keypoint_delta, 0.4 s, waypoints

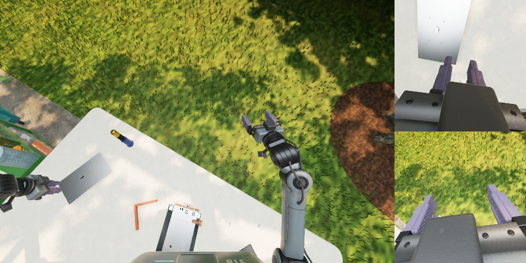R 249 572 289, -15 43 89, 99 0 17, 94. L -667 760 12, 5 100 1, 71 -2 -71, 30. Base. Head 0 69. Camera 1754, 0 93 36, 100 0 0

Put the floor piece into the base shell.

R500500501 L462458555489502496491500499 B500500500 E500500
